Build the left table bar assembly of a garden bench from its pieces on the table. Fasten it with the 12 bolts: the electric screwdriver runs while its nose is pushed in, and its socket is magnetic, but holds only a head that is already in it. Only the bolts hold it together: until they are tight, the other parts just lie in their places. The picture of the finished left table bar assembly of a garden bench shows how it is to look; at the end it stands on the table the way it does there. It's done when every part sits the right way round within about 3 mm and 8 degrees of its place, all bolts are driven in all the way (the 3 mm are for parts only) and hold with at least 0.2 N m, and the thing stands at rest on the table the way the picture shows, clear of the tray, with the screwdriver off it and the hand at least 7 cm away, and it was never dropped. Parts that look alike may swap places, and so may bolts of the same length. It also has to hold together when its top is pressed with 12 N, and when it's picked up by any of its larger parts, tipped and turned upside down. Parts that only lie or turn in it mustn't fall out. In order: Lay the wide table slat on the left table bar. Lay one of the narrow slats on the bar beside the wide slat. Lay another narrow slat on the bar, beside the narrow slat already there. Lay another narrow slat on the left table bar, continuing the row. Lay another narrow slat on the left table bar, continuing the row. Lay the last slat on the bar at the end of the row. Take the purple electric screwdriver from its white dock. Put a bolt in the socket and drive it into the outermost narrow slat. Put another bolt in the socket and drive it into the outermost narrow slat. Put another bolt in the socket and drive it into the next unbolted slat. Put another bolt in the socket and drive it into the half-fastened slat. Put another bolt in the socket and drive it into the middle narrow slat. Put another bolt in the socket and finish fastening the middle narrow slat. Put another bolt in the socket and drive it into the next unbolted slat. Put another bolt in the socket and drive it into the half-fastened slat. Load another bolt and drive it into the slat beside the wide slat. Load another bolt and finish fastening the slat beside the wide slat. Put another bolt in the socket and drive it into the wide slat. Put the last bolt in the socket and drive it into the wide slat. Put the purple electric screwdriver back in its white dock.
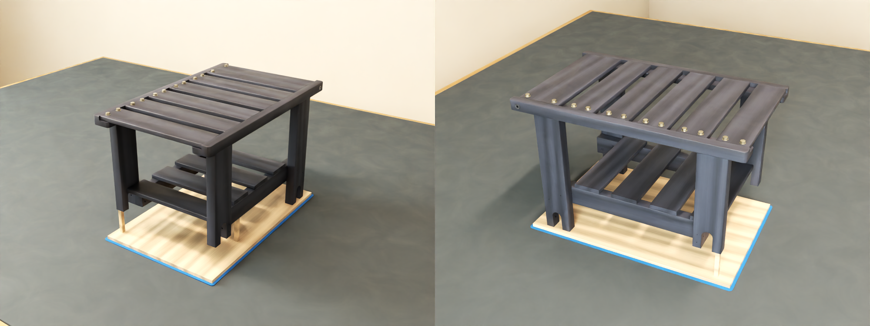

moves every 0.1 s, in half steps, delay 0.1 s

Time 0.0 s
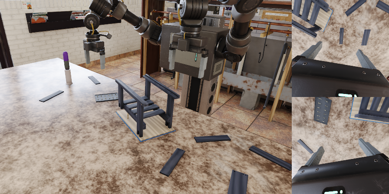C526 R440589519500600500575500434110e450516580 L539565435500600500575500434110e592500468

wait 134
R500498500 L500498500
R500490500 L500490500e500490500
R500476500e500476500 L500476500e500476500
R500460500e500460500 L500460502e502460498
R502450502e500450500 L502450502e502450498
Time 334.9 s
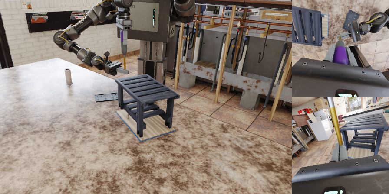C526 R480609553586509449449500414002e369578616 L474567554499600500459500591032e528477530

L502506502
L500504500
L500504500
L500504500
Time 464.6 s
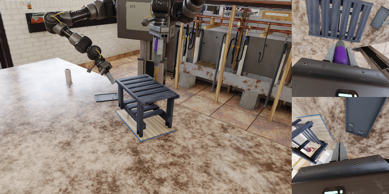C526 R459628559559573465459565564002e362551603 L517568510497600498459501591033e578480521

R520474496436450503500e488522534
R522472496434452505500 L500512500
R522472496434456505500
R524472496432458507500
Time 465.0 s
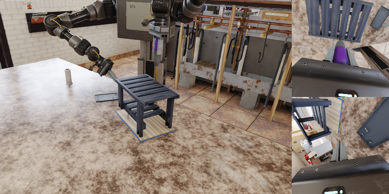C526 R463622559570558458442580515002e361555609 L517568510497600498459501591033e578480521

R522472494428462507500
R522472494426464509500
R524474494426468509500e506528514
R526472494424472511500
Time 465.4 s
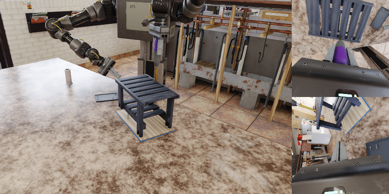C526 R467618558578543454440574468002e361560612 L517568510497600498459501591033e578480521

R530474492424476511500
R532474492424478511500
R534476488424482511500e520536490
R534478486428486511500
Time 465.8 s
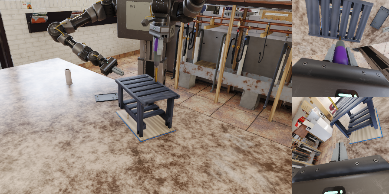C526 R473612557583525451445540427002e363566613 L517568510497600498459501591033e578480521

R532486486440492509500
R526492486460496506500
R518498492478498502500
hold
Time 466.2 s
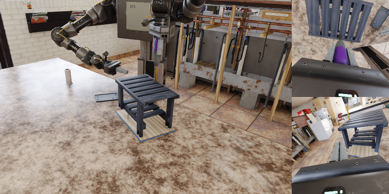C526 R479609554586510449449504414002e368573611 L517568510497600498459500591033e578480521

hold
hold
hold
hold
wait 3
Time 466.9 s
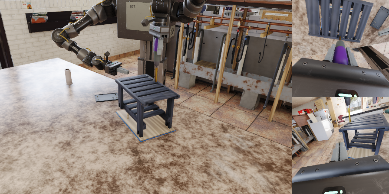C526 R480609554586508449449500414002e368574610 L517568510497600498459501591033e578480521

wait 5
L500506500
L502496500
L502486500
L500478500
L496470506
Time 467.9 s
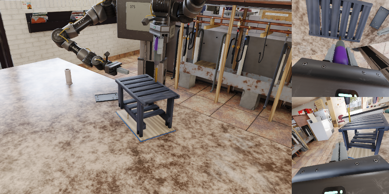C526 R480609554586508449449500414002e368574610 L518566510496600499459500591033e579479522

L490464514
L470470538
L445478559
L429486577e434472507
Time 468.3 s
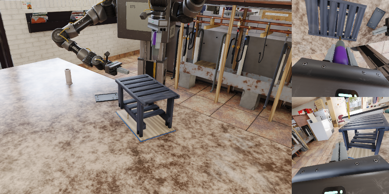C526 R480609554586508449449500414002e368574610 L512560516496600498459500591033e575475524

L423490583
L421494587
L421498587
L423502585
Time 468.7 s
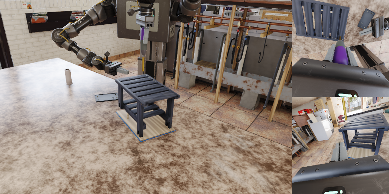C526 R480609554586508449449500414002e369573610 L497559533496600498459500591033e559471525

L425504585e410488523
L429508583
L431512581
L449520560
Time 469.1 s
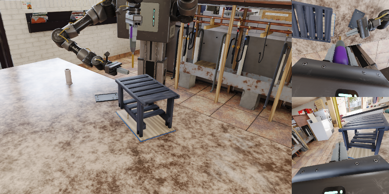C526 R480609554586508449449500414002e368574610 L483561550497600498459500591033e541470530

L470526534
L490522510
L498512500
L502506498
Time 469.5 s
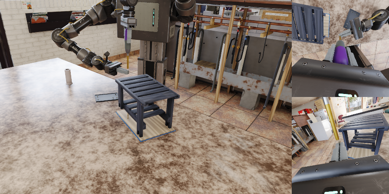C526 R480609554586508449449500414002e368574610 L479565554496600499459500591033e534472531

hold
L500502500
L500500500
L502502500
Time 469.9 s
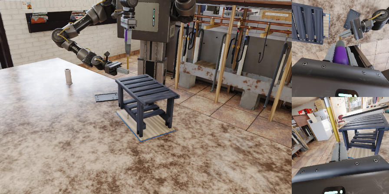C526 R480609554586508449449500414002e368574610 L479566554496600499459500591033e534473530

hold
L502502502
hold
L500504502
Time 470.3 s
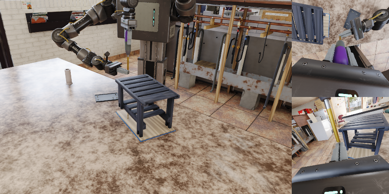C526 R480609554586509449449500414002e369574610 L479567554496600499459500591033e534473530

R500498500 L500506500
L500508500
L500510500
L500510500
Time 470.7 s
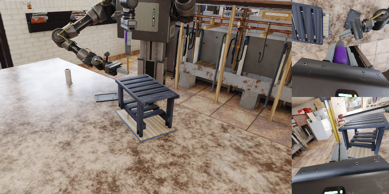C526 R480609554586509449449500414002e368573610 L479568554496600499459500591033e534474530

L500510500
L500508500
L500508500
L500504500
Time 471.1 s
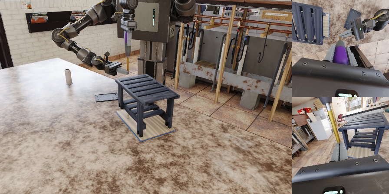C526 R480609554586510449449501414002e368573610 L479569554496600498459500591033e533474530

L500500502
L500496502
L500494502
hold
